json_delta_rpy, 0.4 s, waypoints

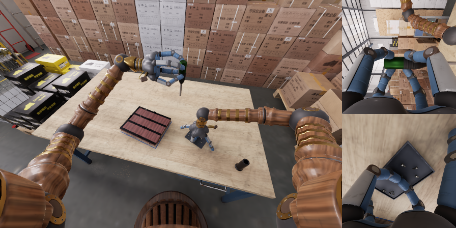R 567 -187 2, 0 0 -100, -75 66 0, 0, tips 0 -8 161, 137 0 165, 0 8 161, -137 0 165. L 634 -47 527, -18 -98 -1, -70 14 -70, 41, tips 0 32 177, 31 1 177, -1 -29 177, -29 -1 177. Base. Head 0 50. Camera 114 0 833, 64 0 -77, 0 -100 0

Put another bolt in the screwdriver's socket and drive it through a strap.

{"right": {"position": {"x": 0.0, "y": -1.7, "z": 5.9}, "rotation": {"roll": -0.1, "pitch": 0.0, "yaw": 0.0}, "thumb": {"thumb_x": 0.0, "thumb_y": -0.2, "thumb_z": 1.2}, "index": {"index_x": -3.4, "index_y": 0.0, "index_z": 2.3}, "middle": {"middle_x": 0.0, "middle_y": -1.0, "middle_z": -0.5}, "ring": {"ring_x": 1.7, "ring_y": 0.0, "ring_z": 1.3}}, "left": {"position": {"x": 0.2, "y": -0.3, "z": 0.4}, "grip": 0.13, "thumb": {"thumb_x": -3.0, "thumb_y": -20.0, "thumb_z": -11.0}, "index": {"index_x": -32.1, "index_y": -19.0, "index_z": -20.5}, "middle": {"middle_x": 19.0, "middle_y": 31.9, "middle_z": -20.9}, "ring": {"ring_x": 31.9, "ring_y": 19.0, "ring_z": -20.0}}, "head": {"pan": -0.2, "tilt": 0.1}}
